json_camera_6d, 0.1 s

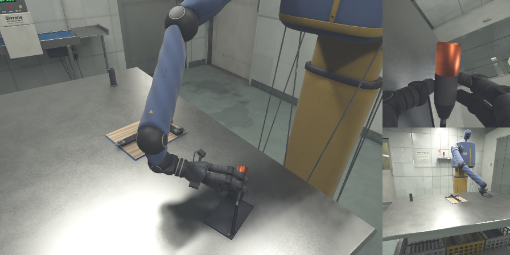R 151 186 814, 95 30 -1, 15 -49 -86, 29, tips 0 -27 176, 15 24 178, -15 24 178. Base. Camera 669, 0 -84 -54
{"arm": {"position": [0.151, 0.186, 0.814], "rotation": [0.261, -0.817, 0.514, 0.146, -0.493, -0.858], "gripper": 0.029, "thumb": [0.000, -0.027, 0.176], "index": [0.015, 0.024, 0.178], "middle": [-0.015, 0.024, 0.178]}, "base": [0.000, 0.000, 0.000]}

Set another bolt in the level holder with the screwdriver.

{"arm": {"position": [0.151, 0.186, 0.813], "rotation": [0.258, -0.816, 0.518, 0.222, -0.471, -0.854], "gripper": 0.014, "thumb": [0.000, -0.007, 0.168], "index": [0.015, 0.009, 0.173], "middle": [-0.015, 0.009, 0.173]}, "base": [0.000, 0.000, 0.000]}
